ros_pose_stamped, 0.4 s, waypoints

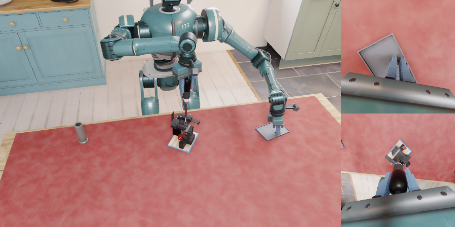R 445 0 330, 0 0 -100, 34 -94 0, 34. L 486 473 21, 11 24 -97, 91 -41 0, 8. Base. Camera 1342 -214 1029, -73 12 -68, 17 99 -1
right_pose: {position: {x: 0.4449, y: 0.0005, z: 0.3298}, orientation: {x: -0.985, y: -0.173, z: -0.002, w: 0.002}}
right_gripper: {position: 0.0344}
left_pose: {position: {x: 0.4861, y: 0.4726, z: 0.0209}, orientation: {x: -0.833, y: -0.537, z: -0.111, w: 0.070}}
left_gripper: {position: 0.0082}
base: {forward: 0.0000, left: 0.0000, turn_left: 0.000}

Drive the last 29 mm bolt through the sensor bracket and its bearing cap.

right_pose: {position: {x: 0.4445, y: 0.0005, z: 0.3310}, orientation: {x: -0.985, y: -0.173, z: -0.001, w: 0.002}}
right_gripper: {position: 0.0000}
left_pose: {position: {x: 0.4862, y: 0.4729, z: 0.0171}, orientation: {x: -0.833, y: -0.537, z: -0.111, w: 0.070}}
left_gripper: {position: 0.0091}
